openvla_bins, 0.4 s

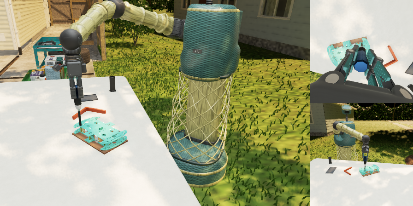R -345 -44 1039, -3 92 40, -35 -38 85, 26. Base. Camera 599, 3 -92 -40

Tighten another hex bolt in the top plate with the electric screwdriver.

128 129 128 128 128 128 0 128 128 128
